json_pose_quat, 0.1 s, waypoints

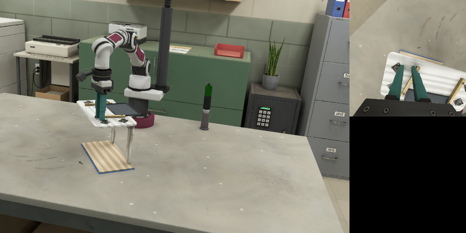R 538 4 207, -1 -1 -100, -67 -74 1, 20. Camera 1778 473 669, -94 -15 -32, -19 98 9
{"arm": {"position": [0.538, 0.004, 0.207], "rotation": [0.005, 0.934, -0.357, -0.001], "gripper": 0.020}}

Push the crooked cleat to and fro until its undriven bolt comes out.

{"arm": {"position": [0.537, 0.004, 0.207], "rotation": [0.004, 0.933, -0.359, 0.001], "gripper": 0.028}}
